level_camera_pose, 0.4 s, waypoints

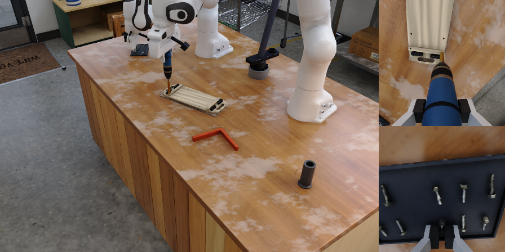R -328 902 1928, -2 100 0, -11 0 -99, 6. L -110 706 1426, 1 100 0, -46 0 -89, 37. Camera 917, -1 60 80, 100 2 0
R418725732498600500489500401006 L472677606501600500454500411037

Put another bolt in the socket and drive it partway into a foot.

R418725732498600500489500401000 L472677607501600500454500411000
